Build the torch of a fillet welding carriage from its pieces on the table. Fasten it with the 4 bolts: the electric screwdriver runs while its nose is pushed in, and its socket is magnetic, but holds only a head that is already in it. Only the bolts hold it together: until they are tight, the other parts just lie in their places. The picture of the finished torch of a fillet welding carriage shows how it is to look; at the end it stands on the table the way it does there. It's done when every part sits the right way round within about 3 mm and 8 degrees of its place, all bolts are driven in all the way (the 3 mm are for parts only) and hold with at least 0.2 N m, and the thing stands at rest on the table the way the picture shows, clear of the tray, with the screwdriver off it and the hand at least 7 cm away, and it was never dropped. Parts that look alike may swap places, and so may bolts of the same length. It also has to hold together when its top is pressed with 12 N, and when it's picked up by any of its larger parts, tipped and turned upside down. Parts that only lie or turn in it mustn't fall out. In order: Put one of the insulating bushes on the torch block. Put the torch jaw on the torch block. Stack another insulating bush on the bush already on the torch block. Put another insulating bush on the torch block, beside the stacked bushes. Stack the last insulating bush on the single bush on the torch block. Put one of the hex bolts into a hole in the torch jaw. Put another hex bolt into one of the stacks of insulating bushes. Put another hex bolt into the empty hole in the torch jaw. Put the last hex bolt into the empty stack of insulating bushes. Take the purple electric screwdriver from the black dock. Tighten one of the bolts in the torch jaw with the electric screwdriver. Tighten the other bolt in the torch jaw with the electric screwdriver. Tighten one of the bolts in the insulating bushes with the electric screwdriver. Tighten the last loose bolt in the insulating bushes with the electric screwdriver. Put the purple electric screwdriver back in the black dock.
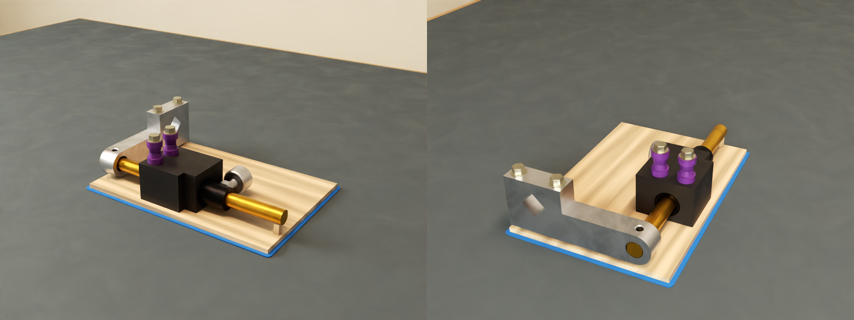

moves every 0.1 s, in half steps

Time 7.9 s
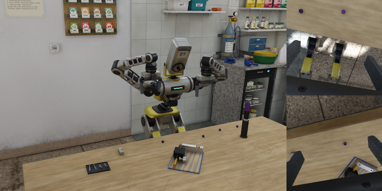C518 R511624659500600500591500542110e457594701 L597630667500600500410500457110e635607719

hold
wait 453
R500496500 L500496500
R500488500e500488500 L500488500e500488500
R500476500e500474500 L500474500e502474499
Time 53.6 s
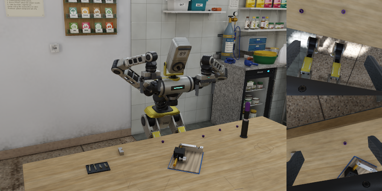C518 R511623659500600500591500542110e458593701 L597629667500600500410500457110e635606719

R500462500e500460500 L500462500e502462499
R500452500e500452500 L500454500e502452499
R500444500e500444500 L500444500e502442499
R500438500e497436499 L500438500e502436499
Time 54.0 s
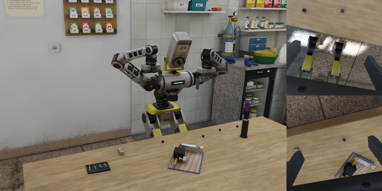C518 R511611659500600500591500542110e458583701 L597616667500600500410500457110e635596719

R500434500e495430497 L500434500e503432497
R500432500e492424494 L500432500e507430496
R500436500e487422494 L500434500e512430492
R500440500e484424490 L499440498e515432489
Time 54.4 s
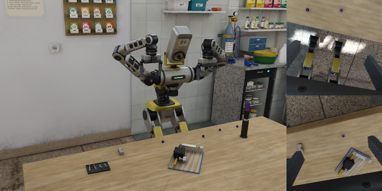C518 R511596659500600500591500542110e460570703 L597602667499600499410499457110e633582721

R500448500e479428488 L497448499e520438485
R500458500e477434487 L497456499e522446484
R500470500e477444487 L499468498e524456484
R500482500e477460487 L499482498e522470484
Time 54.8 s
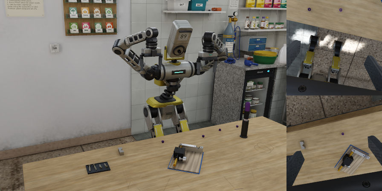C518 R511588659500600500591500542110e460561703 L597593667500600499410499457110e633572721

Re481476487 Le519486487
hold
hold
hold
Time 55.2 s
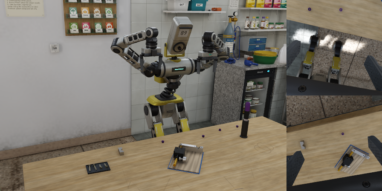C518 R511588659500600500591500542110e458558701 L597593667500600500410500457110e635570719

hold
L500498500
B500500499
R496500501 L497498497 B500500491
R484500508500504500500 L485498492500504500500 B500500476
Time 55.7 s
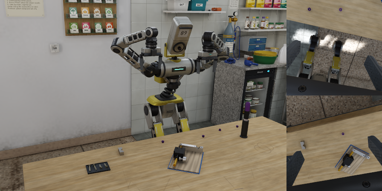C518 R510588659500600500591500542110e457558702 L597593666500600500409500457110e634570718

R465500514500510500500 L467500488500510500500 B500500460
R454500519500512500500 L453500486500512500500 B500500447
R455500523500512500500 L454500488500512500500 B500500438
R467498521500510500500 L462500494499510498500 B500500434
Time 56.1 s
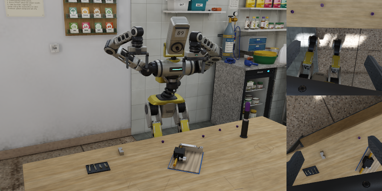C518 R486588672500600499598500519110e442564721 L571593659499600500402500480110e617570705

R480498515500506500500 L476498497499506498500 B500500435
B500500440
R505500496 L508500499 B500500449
R518500484501496502500 L523502499499496503500 B500500463
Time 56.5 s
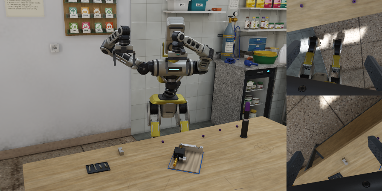C518 R467588688500600499600500498110e435565743 L548593657501600500400501501110e601569695

R529500472500490500500 L537500498499490503500 B500500479
R537498465500486500500 L548500499500486500500 B503500493
R535498465500488500500 L548500499500488500500 B514500500
R527500472500492500500 L535500497502492499500 B530500502
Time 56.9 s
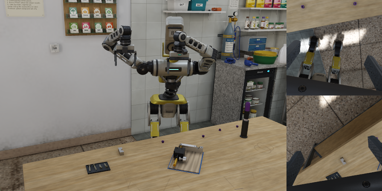C518 R471587683500600499600500503110e439559741 L554593656500600499400500496110e609570690

R514504479 L519502494503494501500 B544500501
R506504487502498499500 L507504496 B551500500
R501500497 B552500500
B547500500
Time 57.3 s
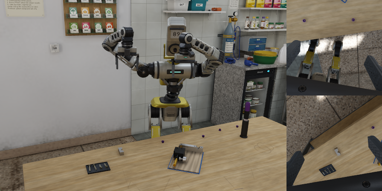C518 R475588659500600500600500505110e441558718 L558593634499600500400499494110e613571669

B536500500
B520500500
B506500503
R507498502498498501500 L508496506499498498500 B499500514
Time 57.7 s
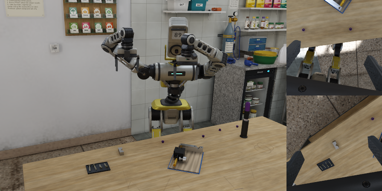C518 R476588648500600500600500506110e442558707 L559593623499600500400499493110e613571658

R520498485498494501500 L524498503499494498500 B498500530
R534500470500488500500 L542502501500490500500 B499500546
R542500467500488500500 L550502505501488502500e552498506 B500500558
R540500474500488500500 L545500508501488502500 B501500565
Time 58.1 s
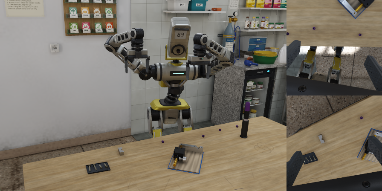C518 R494588635500600500597500525110e451554689 L580593627500600500403500474110e630571669

R530500484500492500500 L533500510500492500500 B501500567
R518502490500496500500 L516500505500496500500 B500500564
R502500499 L501498502 B500500557
R485500507499502498500 L486498496499502498500 B500500546
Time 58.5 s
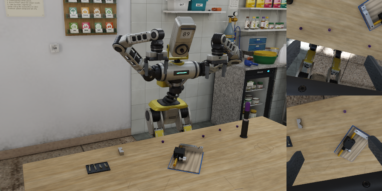C518 R519588624500600500588500547110e465551668 L604593636499600500412499452110e645571686

R470500510499508498500 L473500488499508498500 B500500531
R458500512500512500500 L462500481500512500500 B500500514
R450500514500512500500 L455498479500512500500
R454500515500510500500 L460500480500510500500
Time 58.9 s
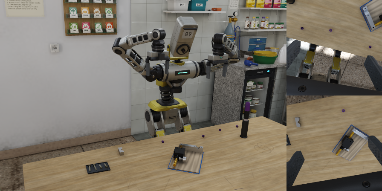C518 R517588624500600500589500546110e463555666 L603593635500600500411499454110e641570688

R472500509500508500500 L475500487500508500500
R489500506 L490500495
hold
R498500501
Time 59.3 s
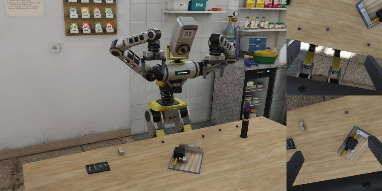C518 R513588626500600500591500543110e460557668 L599593634500600500410499457110e638570686

hold
hold
hold
hold
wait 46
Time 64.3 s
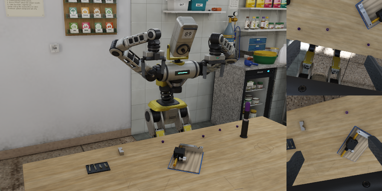C518 R513588626500600500590500543110e460557668 L599593634500600500410499457110e638570686

L499508503
L499520504500498500460e513496508
L498542507500496500460e522494516
L497562511500496500460e529496518
